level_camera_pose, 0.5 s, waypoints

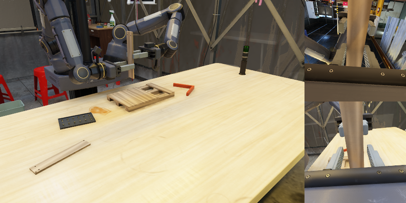R -109 251 988, 77 0 64, 64 0 -77, 52. L -89 211 1005, -78 0 -63, 63 0 -78, 38. Base. Camera 477, 0 40 92, 100 0 0
R473563497577500564564500423052 L478553501422500437563500422038 B500500500

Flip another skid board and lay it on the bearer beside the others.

R473563497577500564564500423034 L478553501422500437563500422030
